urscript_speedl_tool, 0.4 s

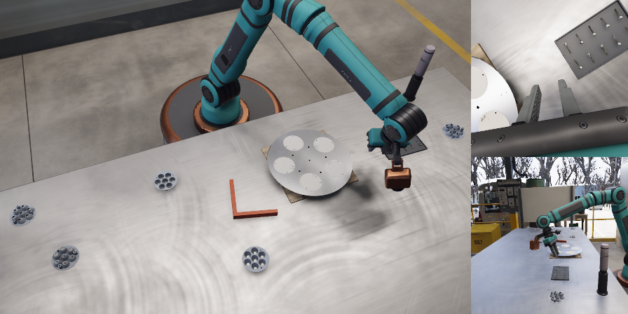R 449 979 824, 1 92 39, 100 0 -2, 29. Base. Camera 1046, 0 78 63, 100 0 0

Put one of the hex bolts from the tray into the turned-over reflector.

speedl(in_tool([0.115, 0.155, 0.071, 0.25, 0.17, -0.53]), a=5)
rq_move(204)
set_base([0.000, 0.000, 0.000])
